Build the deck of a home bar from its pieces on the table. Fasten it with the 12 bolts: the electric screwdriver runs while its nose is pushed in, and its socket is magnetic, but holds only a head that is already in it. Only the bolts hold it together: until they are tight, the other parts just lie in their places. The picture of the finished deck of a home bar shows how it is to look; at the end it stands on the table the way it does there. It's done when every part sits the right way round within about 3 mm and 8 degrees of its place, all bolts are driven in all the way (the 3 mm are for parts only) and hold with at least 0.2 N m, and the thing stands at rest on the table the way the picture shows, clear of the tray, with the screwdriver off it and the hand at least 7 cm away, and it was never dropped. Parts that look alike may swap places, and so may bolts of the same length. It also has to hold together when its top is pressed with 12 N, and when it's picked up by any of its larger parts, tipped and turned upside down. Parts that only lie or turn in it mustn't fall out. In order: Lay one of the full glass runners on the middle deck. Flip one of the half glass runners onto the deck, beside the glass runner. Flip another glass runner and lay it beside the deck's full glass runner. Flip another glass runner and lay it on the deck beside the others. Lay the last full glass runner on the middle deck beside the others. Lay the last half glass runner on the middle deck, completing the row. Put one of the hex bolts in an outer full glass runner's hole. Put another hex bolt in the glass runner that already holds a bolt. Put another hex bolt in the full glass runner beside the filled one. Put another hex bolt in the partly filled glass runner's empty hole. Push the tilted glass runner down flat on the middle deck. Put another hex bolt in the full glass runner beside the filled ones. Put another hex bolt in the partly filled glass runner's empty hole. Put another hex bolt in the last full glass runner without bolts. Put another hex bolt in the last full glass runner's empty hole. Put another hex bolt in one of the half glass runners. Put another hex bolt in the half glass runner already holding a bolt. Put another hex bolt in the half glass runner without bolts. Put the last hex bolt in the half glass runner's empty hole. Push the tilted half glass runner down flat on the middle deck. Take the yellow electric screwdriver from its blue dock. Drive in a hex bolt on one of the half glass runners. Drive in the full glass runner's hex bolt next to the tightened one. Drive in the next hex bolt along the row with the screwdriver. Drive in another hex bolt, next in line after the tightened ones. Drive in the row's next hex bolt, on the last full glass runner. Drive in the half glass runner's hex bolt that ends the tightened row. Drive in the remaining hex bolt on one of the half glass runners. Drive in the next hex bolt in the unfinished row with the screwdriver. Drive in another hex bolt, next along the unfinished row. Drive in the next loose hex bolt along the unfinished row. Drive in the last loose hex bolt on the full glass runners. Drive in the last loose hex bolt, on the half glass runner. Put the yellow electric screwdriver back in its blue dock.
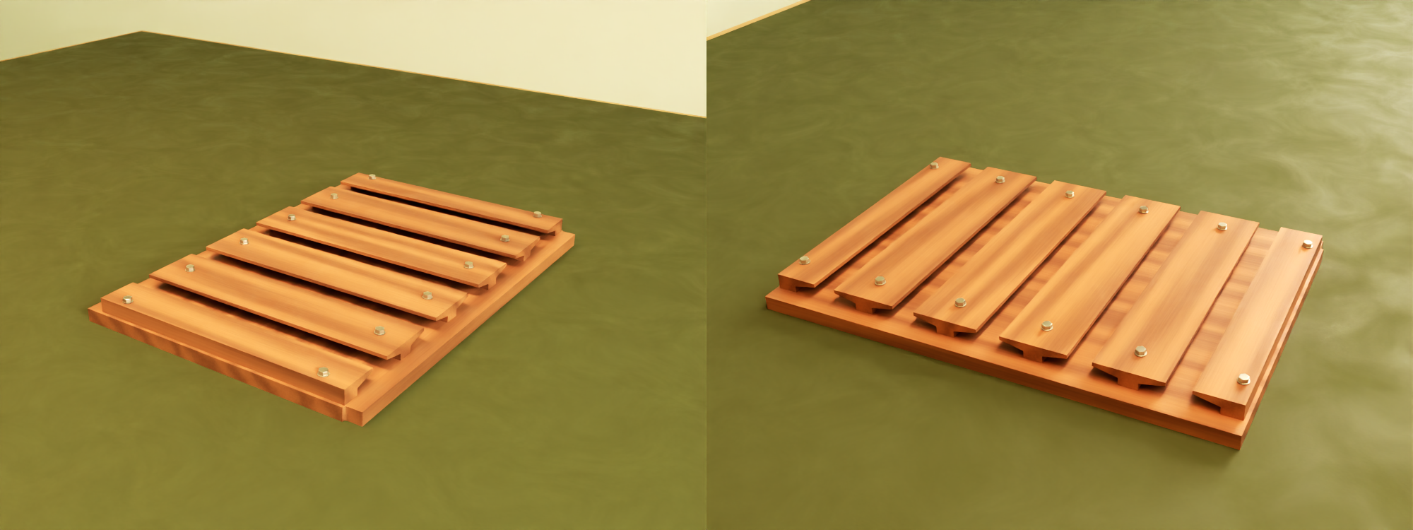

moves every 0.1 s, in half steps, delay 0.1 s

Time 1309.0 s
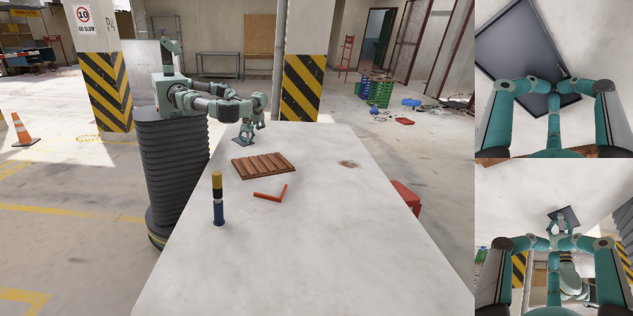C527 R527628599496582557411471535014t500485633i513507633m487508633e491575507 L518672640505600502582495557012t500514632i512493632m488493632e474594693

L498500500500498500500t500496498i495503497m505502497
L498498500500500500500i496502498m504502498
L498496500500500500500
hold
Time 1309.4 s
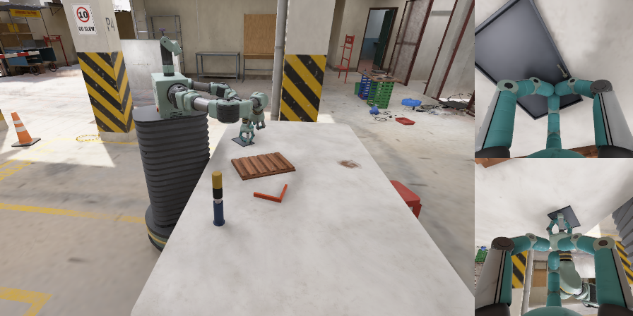C527 R527628599496582557411471535014t500485633i513507633m487508633e491575507 L518673640504600502581495558003t500510631i508496630m492495630e474594692

L498498500500500500500t500498499
L498496500500502500500
L496492500i497502499
L496486500
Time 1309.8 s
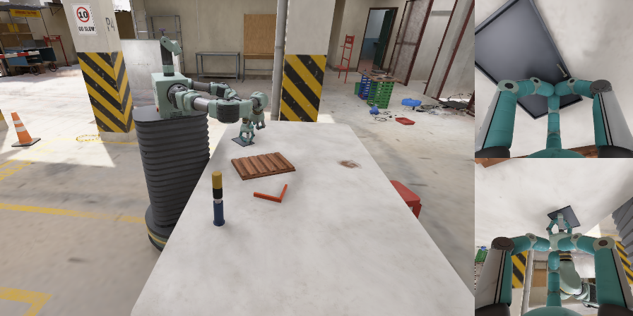C527 R527628599496582557411471535014t500485633i513507633m487508633e491575507 L518672640504600502582495558002t500509631i508496630m493495630e474594692

L496480500m503502499
L498478502t500498499
L498482502
Lt500497499m503502498
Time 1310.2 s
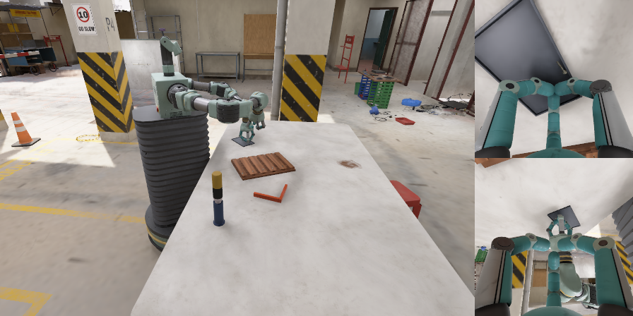C527 R527628599496582557411471535014t500485633i513507633m487508633e491575507 L518670640504600502582495557001t500509631i507496630m493496631e474593693

hold
hold
hold
hold
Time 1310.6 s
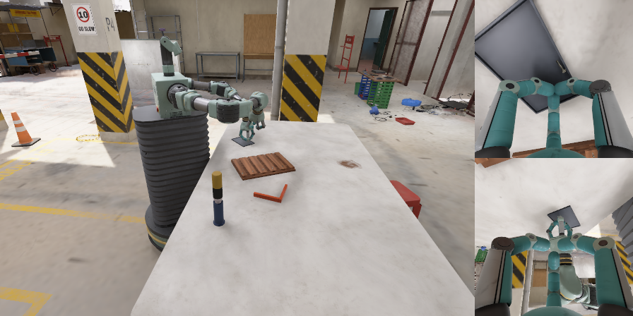C527 R527628599496582557411471535014t500485633i513507633m487508633e491575507 L518669640504600502582495557001t500509632i507496631m493496631e474592693

hold
hold
Lm503502497
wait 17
Lm504503497
hold
Li497501499
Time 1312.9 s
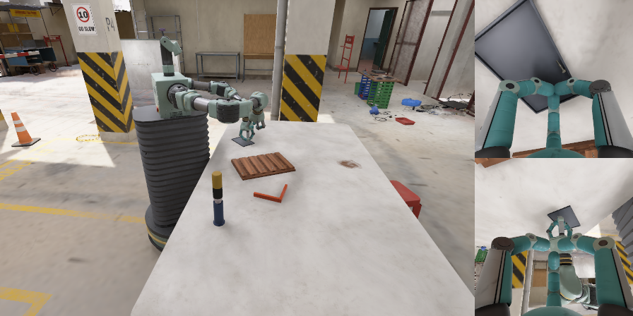C527 R527628599496582557411471535014t500485633i513507633m487508633e491575507 L518669640504600502582495557001t500509632i507496631m493496631e474592693

hold
hold
hold
hold
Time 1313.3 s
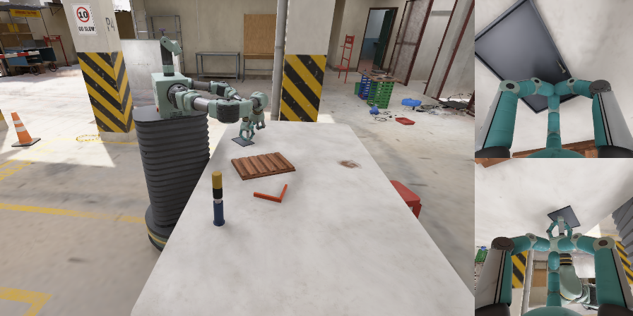C527 R527628599496582557411471535014t500485633i513507633m487508633e491575507 L518669640504600502582495557001t500509632i507496631m493496631e474592693

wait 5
Lm504503496
hold
hold
L498496504
L502492510
L507488524500496500500
L512484543500490500500i498501499
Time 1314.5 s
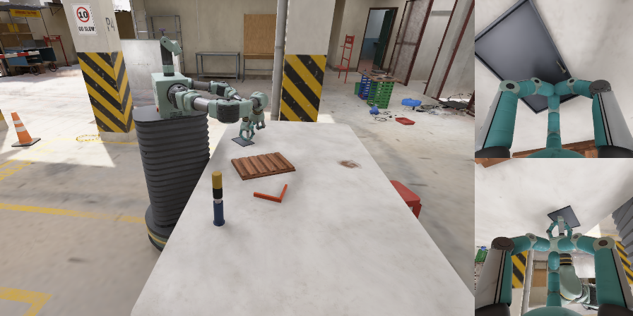C527 R527628599496582557411471535014t500485633i513507633m487508633e491575507 L518669640504600502582495557001t500509632i507496631m493496631e474592693

L520482565500482500500
L527482587500476500500
L530486599500470500500
L530496601500470500500
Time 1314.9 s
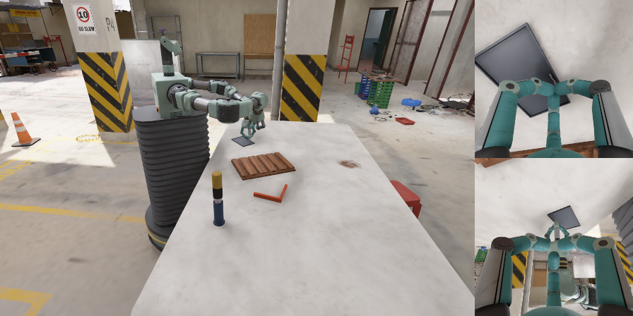C527 R527628599496582557411471535014t500485633i513507633m487508633e491575507 L521667648504600503578495563001t500509632i507496631m493496631e473590697

L527506591500472498500
L521516573500478498500
L514524553500484498500
L505526532
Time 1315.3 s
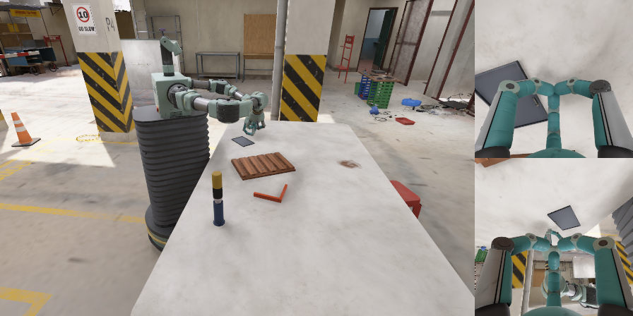C527 R527628599496582557411471535014t500485633i513507633m487508633e491575507 L526668662504600503568495574001t500509632i507496631m493496631e471591704

L501524518i498502499
L498518508
Lt500498499i499501499m502502498
L498504502500500500500t500499500i499500500m501500500
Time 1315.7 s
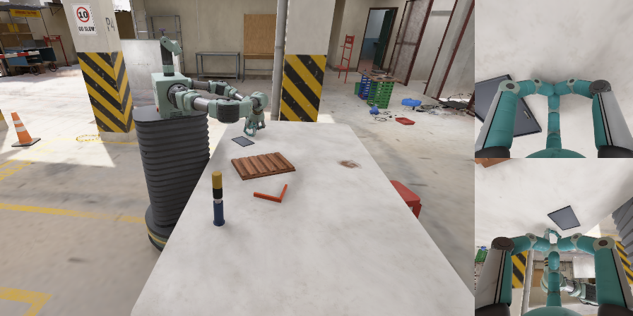C527 R527628599496582557411471535014t500485633i513507633m487508633e491575507 L527672666504600503565495576001t500509632i507496631m493496631e470593705

Lt500501500i501499500m499499500
Lt500502500i502499500m498499500
hold
Lt500502500
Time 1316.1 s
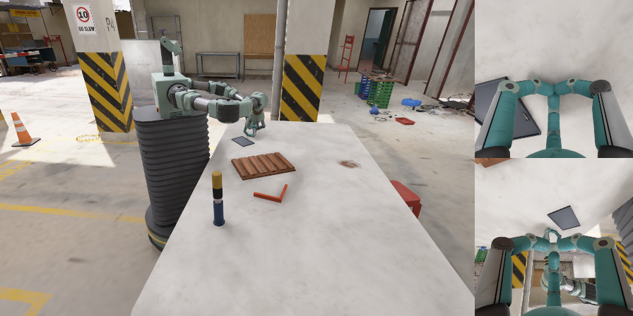C527 R527628599496582557411471535014t500485633i513507633m487508633e491575507 L527673666504600503565495576003t500510632i507495631m492495631e470594705

Lt500503500i503498501m497499501
L498494500
L498492500i503498501m498499501
L498488500i502499501
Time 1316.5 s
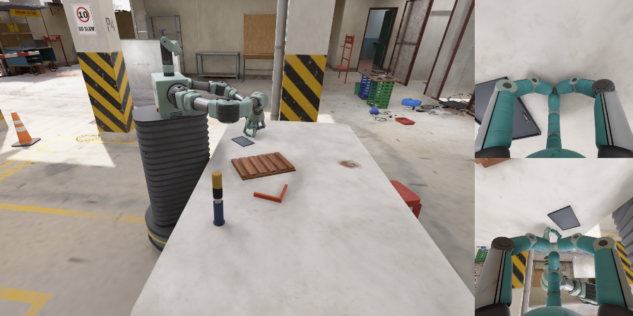C527 R527628599496582557411471535014t500485633i513507633m487508633e491575507 L527673666504600503565495576009t500513632i510494632m489494632e470594705

L496486500500510498500
L494486496500532498500m499499500
L490486490502558494500
L489490484502588492500
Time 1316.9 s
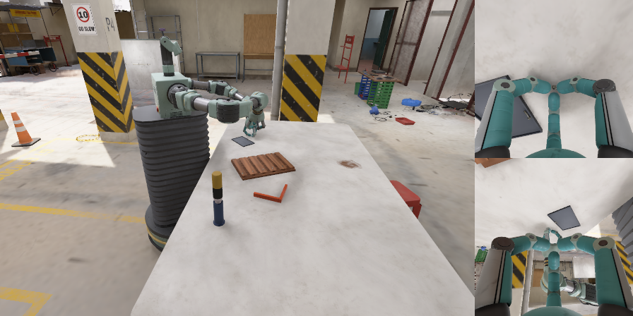C527 R527628599496582557411471535014t500485633i513507633m487508633e491575507 L527671666505600503568495573011t500514632i512493632m488494632e470593705

L487492479504608490500
L487492479504622490500
L487494479504618490500
L489494484502602492500
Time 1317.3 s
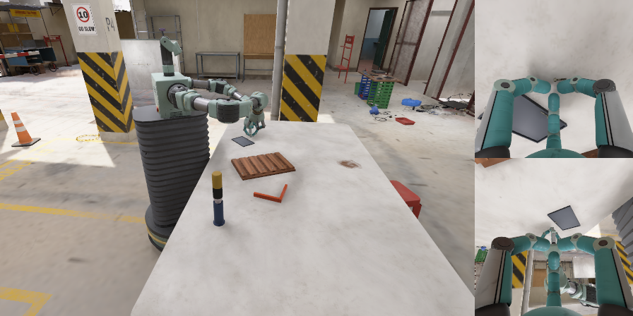C527 R527628599496582557411471535014t500485633i513507633m487508633e491575507 L526670663510599502594490532012t500514632i512493632m488493632e470590707

L490496488502576494500
L494496494500546496500
hold
hold
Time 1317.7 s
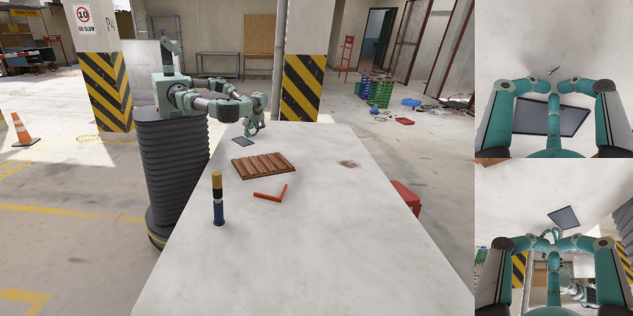C527 R527628599496582557411471535014t500485633i513507633m487508633e491575507 L525670661514599497598486486012t500514632i512493632m488493632e469588709

hold
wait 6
L500496502
L514496511500496500500
L527496521502492500500
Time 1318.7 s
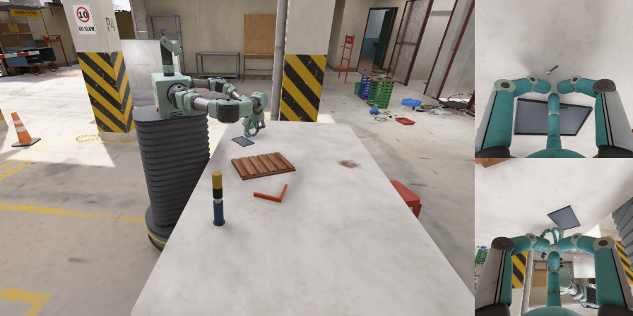C527 R527628599496582557411471535014t500485633i513507633m487508633e491575507 L525670661514599497597486483012t500514632i512493632m488493632e469588710

L539500528502490500500
L539504530502490500500
L527510521500492500500
L516512513
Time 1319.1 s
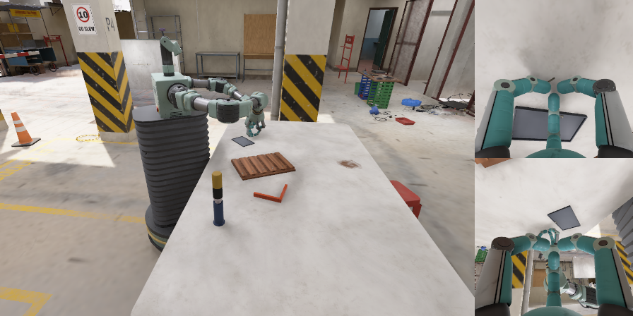C527 R527628599496582557411471535014t500485633i513507633m487508633e491575507 L530670664513599498598486487012t500514632i512493632m488493632e470589708

L504514504
L500512502
hold
hold
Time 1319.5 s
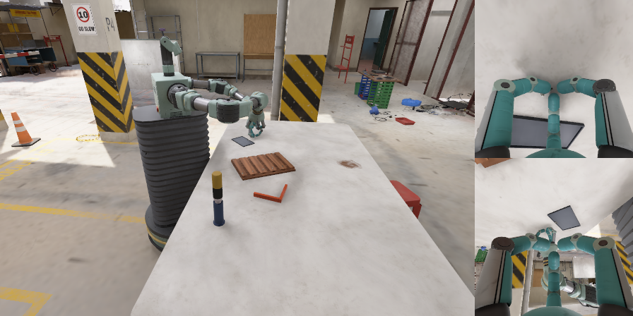C527 R527628599496582557411471535014t500485633i513507633m487508633e491575507 L532672666513599498598486489012t500514632i512493632m488493632e470591706

hold
hold
L498502502500498500500t500498499i497502498m503502498
Lt500497498i495503497m505503497
Lt500496497i494504496m506503496
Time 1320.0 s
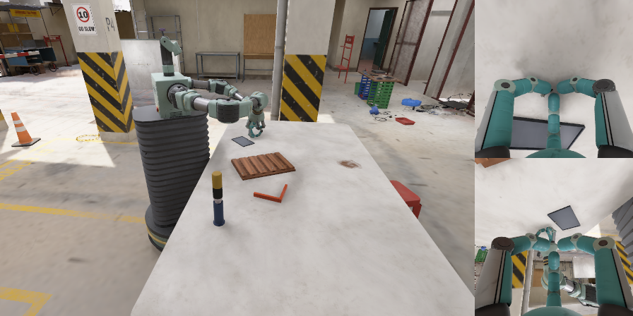C527 R527628599496582557411471535014t500485633i513507633m487508633e491575507 L532673666514599498598486489009t500513632i511494631m489494631e470591706

L498498500500500498500t500498499i497502499m503501499
Lt500497500i497502499m503502499
L498496500500498498500t500500501i500500501m500500501
Lt500499500i499500500m501500500
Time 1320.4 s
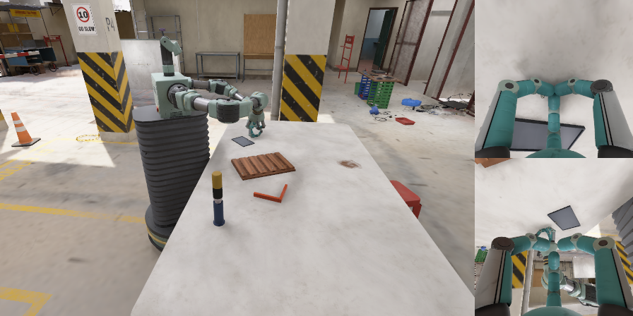C527 R527628599496582557411471535014t500485633i513507633m487508633e491575507 L532673666514599498598486489002t500509630i507497630m492496630e470592706

L498498500500498500500t500499500i498500500m502501500
hold
L496498500
Lt500498500i498501499
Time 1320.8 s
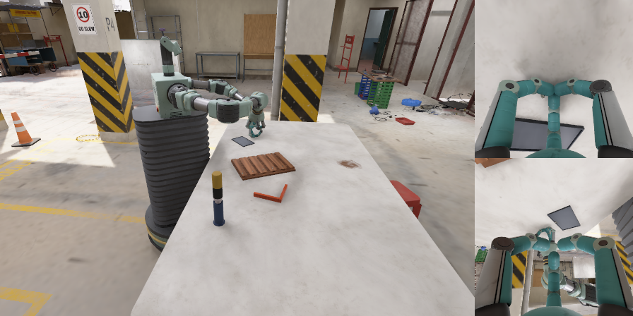C527 R527628599496582557411471535014t500485633i513507633m487508633e491575507 L533673666514599499599486490001t500509631i507496630m493496630e470592706

Lm502501499
Li497501499
hold
Lm503501499
Lt500498499
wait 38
L498498502
L498492502
L498482502
L498468502498498502500
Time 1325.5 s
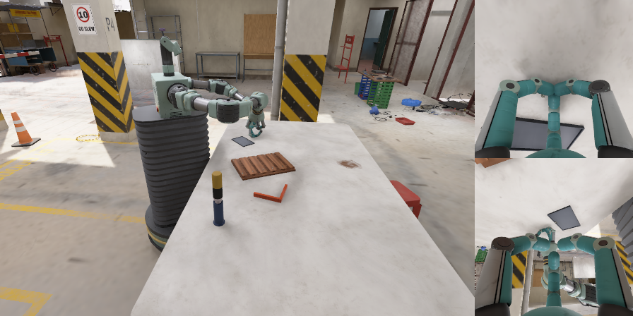C527 R527628599496582557411471535014t500485633i513507633m487508633e491575507 L532673666514599499599486490000t500508631i507497631m493496631e470591706

L498452498494490504500i496501498
R498496504 L498444496490478512500
R499498516 L502440494481460519500
R505498534 L506446492473442529500
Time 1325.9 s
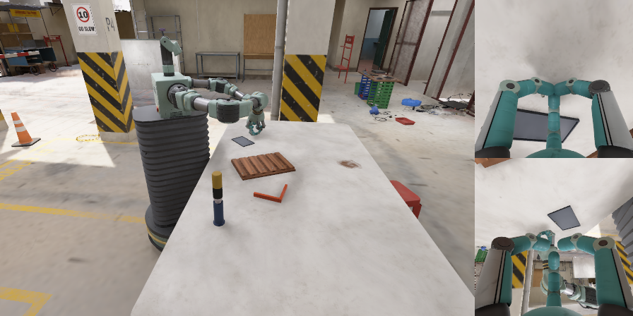C527 R527628599496582557411471535014t500485633i513507633m487508633e491575507 L533668665512599497599488494000t500508631i507497631m493496631e470588707

R512500560 L510458490463424537500
R519500587 L510468488456412544500
R522500613 L510476488452404548500
R523500633 L509480486450400550500
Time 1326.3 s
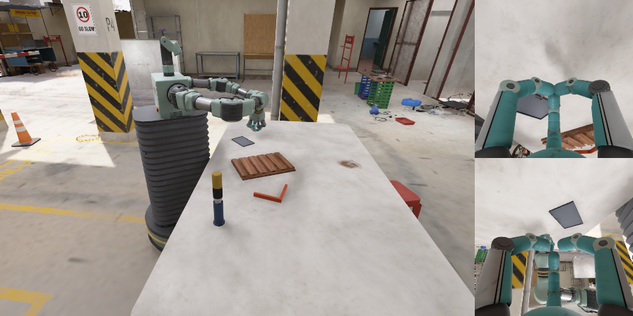C527 R529628606496582557411471535014t500485633i513507633m487508633e496575512 L534661664499598483595506529000t500508631i507497631m493496631e472588703

R525500643500500500500 L509480484448400550500
R524500647 L507482484448400550500
R525500645500500500500e567496635 L505482484450400550500
R523502641 L505482484452402550500e479552529
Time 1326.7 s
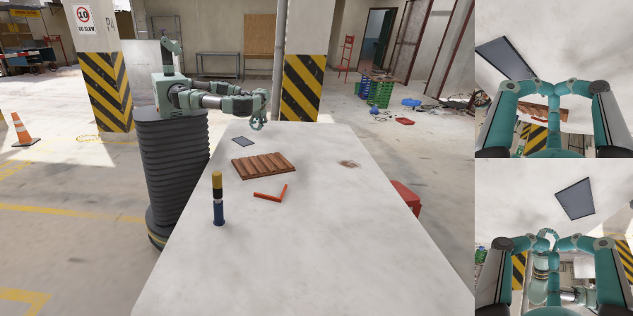C527 R533629626495582557411471535014t500485633i513507633m487508633e507575529 L536658661490588454563541566000t500508631i507497631m493496631e472593699

R521508633e547502630 L502484488456410546500t500498499
R516520619 L500488488461422539500e468558553
R512526599 L500488494471440529500
R505532576 L498490496479458519500
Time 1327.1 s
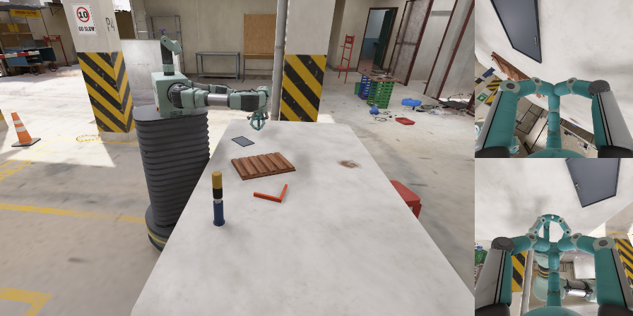C527 R537630647495582557411471534014t500485633i513507633m487508633e515575548 L537656658498573431515568572000t500508632i507497631m493496631e468600705

R502530552 L496492496488476512500t500498499m503502498
R499522532
R497514516
hold
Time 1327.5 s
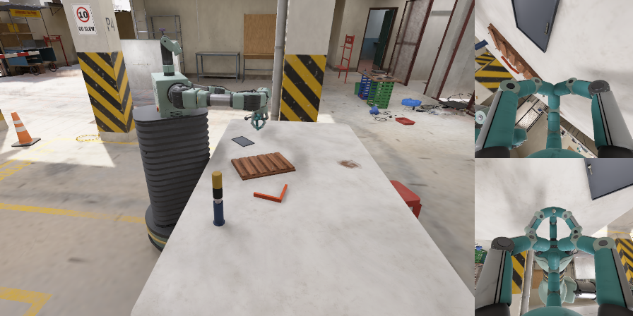C527 R538635657495582557411471535014t500485633i513507633m487508633e517578557 L538655657506566425496575566000t500508632i507497631m493496631e465604710

L496496500
hold
R498498502
hold
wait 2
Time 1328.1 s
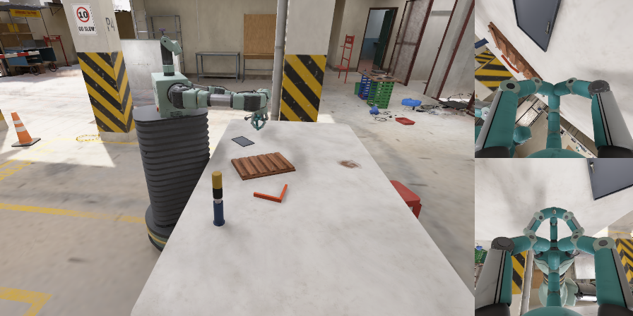C527 R538636658495582557411471535014t500485633i513507633m487508633e517579558 L538655657506566425495575566000t500508632i507497631m493496631e465605710

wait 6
R496498500
R496506496
R496516488
R497534480e498516492
R499548474
R499556478
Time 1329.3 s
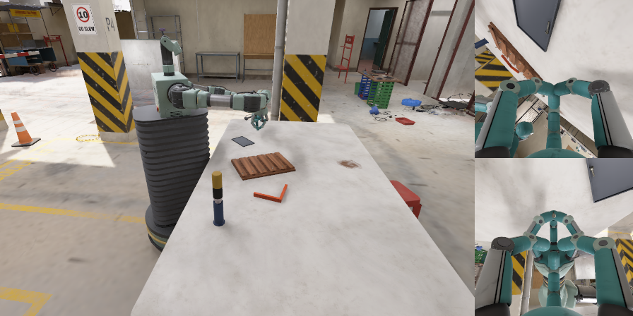C527 R538639656495582557411471535014t500485633i513507633m487508633e517581556 L538654657506566425495575566000t500508632i507497631m493496631e465604710

R499554486
R496546498
R496538506
R496526512
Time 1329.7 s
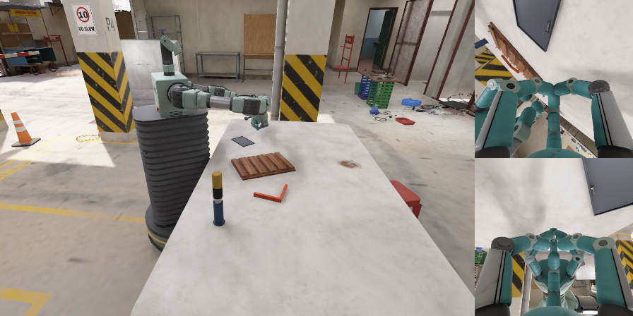C527 R538648654495582557411471535014t500485633i513507633m487508633e517585556 L538655657506566425495575566000t500508632i507497631m493496631e465604710

R496518512
hold
hold
hold
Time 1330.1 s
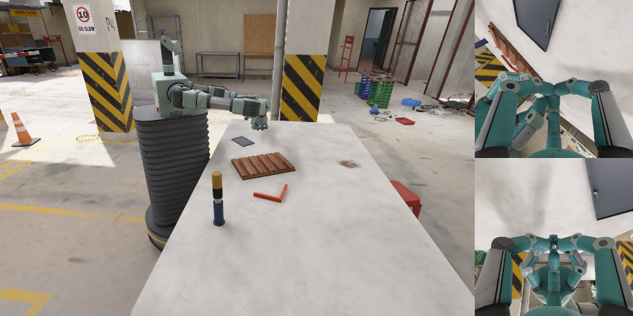C527 R538651655495582557411471535014t500485633i513507633m487508633e517587557 L538655657506566425495575566000t500508632i507497631m493496631e465604710

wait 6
R496500502
R496504504
hold
hold
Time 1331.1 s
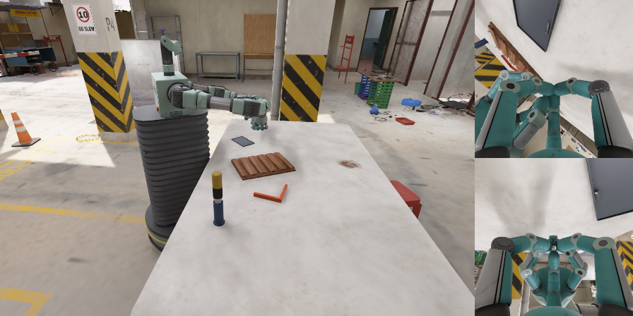C527 R538651656495582557411471535014t500485633i513507633m487508633e517587557 L538654657506566425495575566000t500508632i507497631m493496631e465604710

R498500502
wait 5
Rt500501499i498499499m501499499
Rt500503498i495497497m504497497
Rt500506497i492496495m507496495
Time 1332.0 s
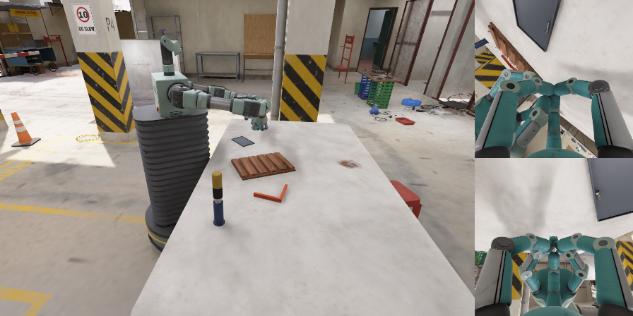C527 R538652656495582557411471535013t500485632i512507633m487507632e517587558 L538655657506566425495575566000t500508632i507497631m493496631e465604710

Rt500506496i492496494m508495494
Rt500505498i494497496m507496497
hold
hold
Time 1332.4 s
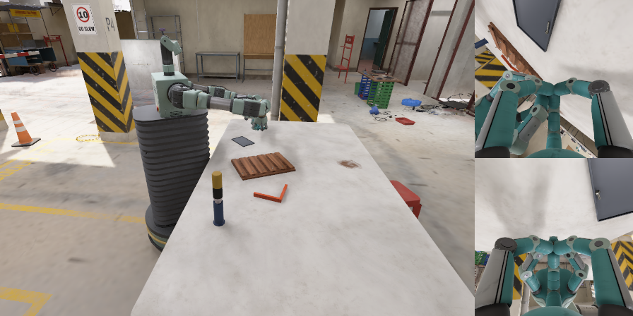C527 R538652656495582557411471535001t500491630i507503629m493504629e517587558 L538655657506566425495575566000t500508632i507497631m493496631e465604710

Rt500501500i497499499m502499499
Rt500500501i499500500m501500500
hold
hold
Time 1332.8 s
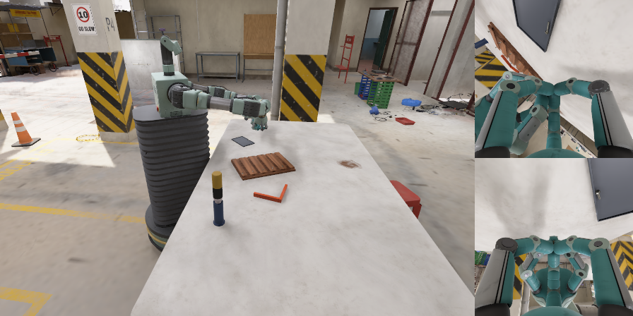C527 R538652656495582557411471535001t500490630i507504630m493504630e517587558 L538655657506566425495575566000t500508632i507497631m493496631e465604710

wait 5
Ri499499499
hold
Rm501499499
hold
hold
hold
hold
Rt500500501
hold
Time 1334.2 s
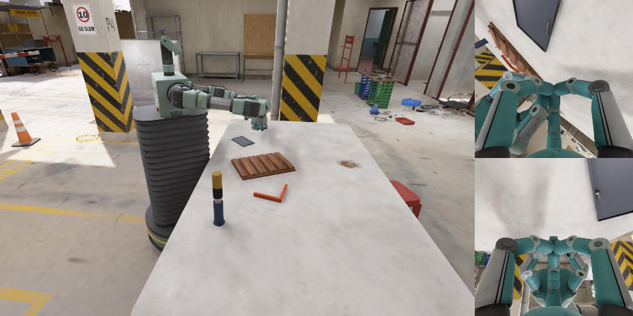C527 R538652656495582557411471535001t500490631i507504630m493504630e517587558 L538655657506566425495575566000t500508632i507497631m493496631e465604710

hold
Rt500501500i498498499m502499499
hold
hold
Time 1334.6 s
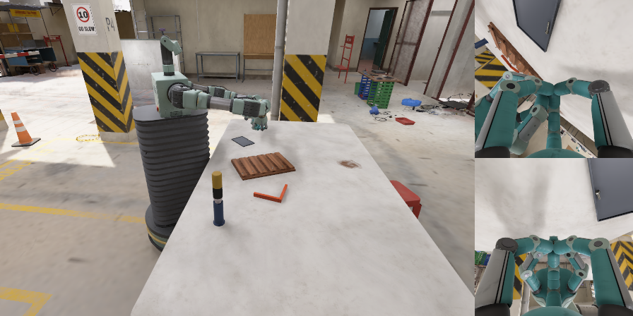C527 R538652656495582557411471535001t500490632i507503630m493504630e517587558 L538655657506566425495575566000t500508632i507497631m493496631e465604710

hold
hold
Ri498499499
Li496502498m504501498
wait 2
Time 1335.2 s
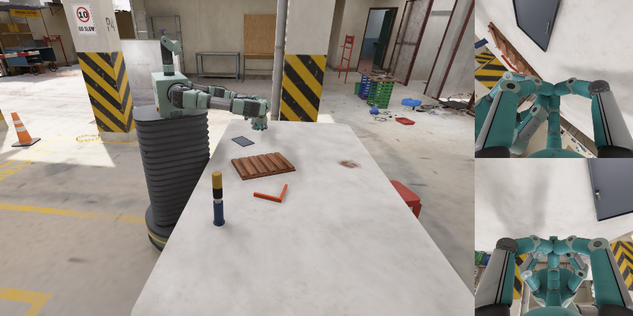C527 R538652656495582557411471535001t500490632i507503630m493504630e517587558 L538655657506566425495575566000t500508632i507497632m493496632e465604710

hold
hold
Lt500497498
hold
hold
hold
hold
Lm504502497
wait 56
Lt500498499m504501498
Lt500499499i499501499m502501499
Lt500501500i501500500m499500500
Rm502498498 Lt500502500i502499500m498499500
Lt500502500i503498500
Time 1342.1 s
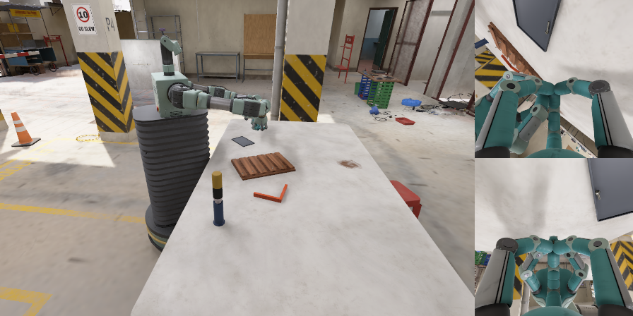C527 R538652656495582557411471535001t500490632i507503630m493504630e517587558 L538654657506566425495575566002t500510632i508497632m492497632e465604710

Ri499498499 Lt500502500m498498500
hold
L496498500
L496500502t500502500i502499500m497497501
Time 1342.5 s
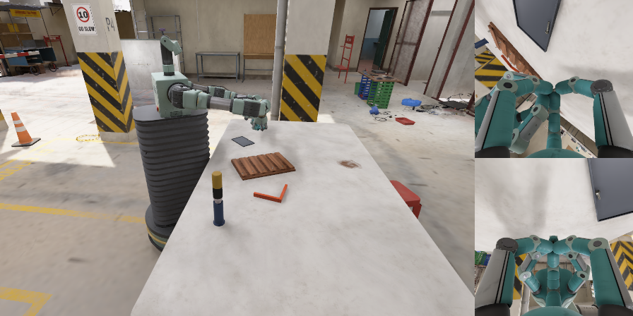C527 R538652656495582557411471535001t500490632i507503630m493503630e517587558 L538654657506566425495575566006t500511632i510495632m490496631e465604710

R496496500 L496502502
R496494500i498499499m502499499 L494504504
R496492498t500502499m503499499 L494506506
R498490496 L494506508i500499500
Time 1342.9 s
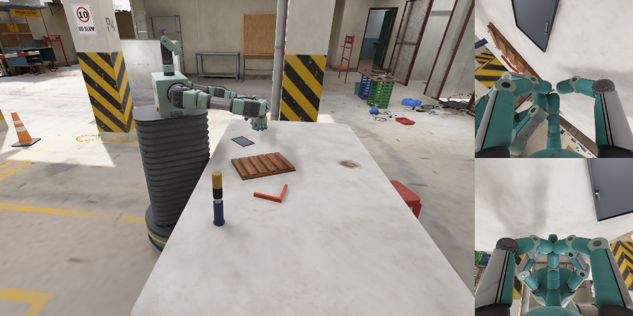C527 R538652656495582557411471535001t500490632i507502630m493503630e517587558 L538655657506566425495575566011t500513632i512494632m488493632e465605710

R498486494 L493500516t500501500
R498482490i497499498 L493492522i500499501
R498482488 L495486530
R498484490 L495480532
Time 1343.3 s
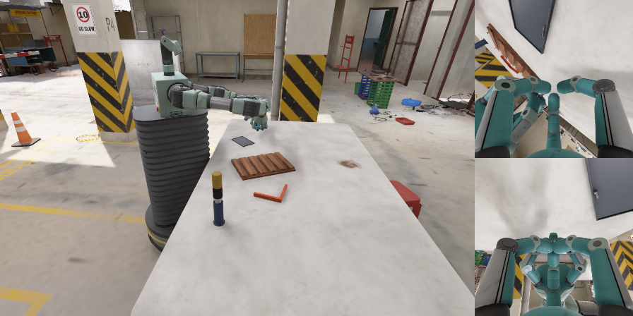C527 R538650655495582557411471535000t500491632i507503630m493503630e517587557 L538656659506566425495575566012t500514632i512493632m488493632e465605710

R498488488498498500500 L495478532
R501492486t500501500 L493476528
R503494480496500500500 L491478524
R505496474496500500500 L491482520
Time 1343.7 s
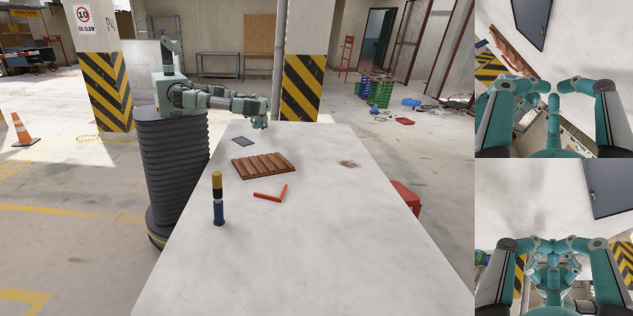C527 R538649653495582557411471534000t500491632i507503630m493503630e517585555 L538653664506566425495575566012t500514632i512493633m488493632e464603712

R507496466494500500500 L491484514
R512496458494500500500 L494486510
R514494452492500498500 L492490502506504498500
R518494447490500498500 L488496490512510496500
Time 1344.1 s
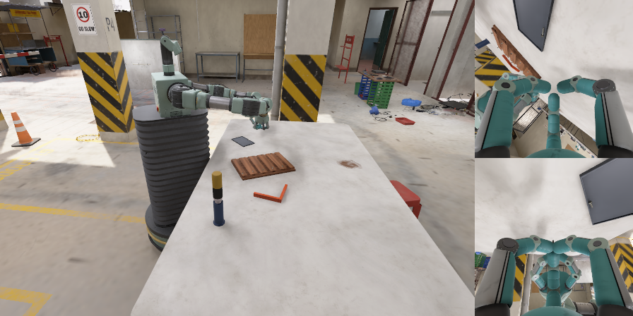C527 R540649648495584554411472535000t500491632i507503630m493503630e516584553 L537651666506566425495575566012t500514632i512493633m488493632e464602714

R522494441490500498500 L479504471526522491500
R525496433488500500500 L470510453543536488500
R527498429488500500500 L460518434559550482500
R527500425486500499500 L453522418573562477500
